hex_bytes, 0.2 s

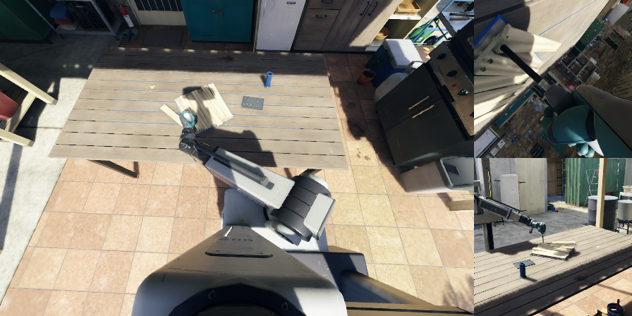R -230 727 556, 50 3 87, -86 13 49, 0, tips 36 63 103, 19 31 73, 6 29 74, -8 25 71, -20 28 72. Base. Camera 884, 0 93 36, 100 0 0

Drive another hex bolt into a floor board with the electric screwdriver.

800800800800800800FFF800800800800800800800800800800800800800800800800800800
